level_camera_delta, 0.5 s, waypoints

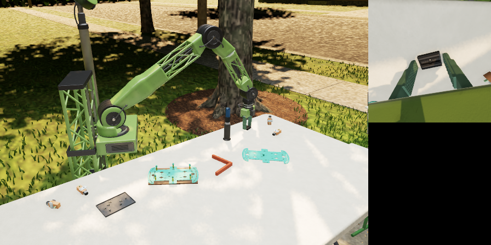R 398 870 1842, 1 100 0, 63 0 78, 60. Base. Camera 1641, -1 41 91, 100 2 0

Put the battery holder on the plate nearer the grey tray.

R500506500500500500476 B500500500
